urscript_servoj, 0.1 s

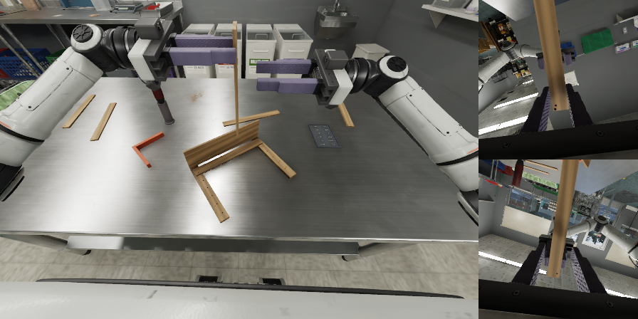R joints 59 42 -45 89 142 -59 105, 511 -36 330, 0 100 0, -99 0 -17, 50. L joints 66 43 -48 91 144 -56 109, 502 31 380, 0 -100 1, 99 0 17, 30. Torso joints 281. Base. Head 2 51. Camera 146 2 485, 63 2 -78, 3 -100 0
servoj([1.0308, 0.7269, -0.7920, 1.5530, 2.4766, -1.0236, 1.8262]) # right
rq_move(155) # right
servoj([1.1557, 0.7506, -0.8432, 1.5865, 2.5210, -0.9802, 1.9084]) # left
rq_move(195) # left
set_torso([0.281])
set_base([0.000, 0.000, 0.0000])
set_head([0.0313, 0.8872])

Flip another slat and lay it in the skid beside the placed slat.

servoj([1.0433, 0.6939, -0.8116, 1.5627, 2.4481, -0.9840, 1.8430]) # right
servoj([1.1553, 0.7517, -0.8443, 1.5894, 2.5195, -0.9777, 1.9094]) # left
rq_move(215) # left
set_base([0.000, 0.000, 0.0001])
